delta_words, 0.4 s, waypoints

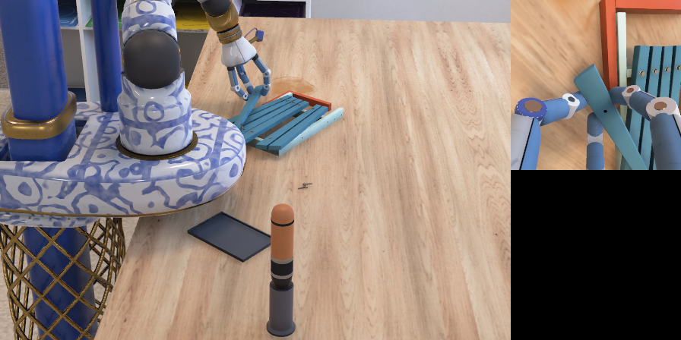R -5 859 1965, 35 93 -6, 29 -17 -94, 23, tips 0 -17 145, 21 12 147, -15 8 146. Base. Camera 903, 0 48 88, 100 0 0

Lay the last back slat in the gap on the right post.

R left 20 away 3 ccw 6 close 15t501504498i479490490m511502497 B500500500
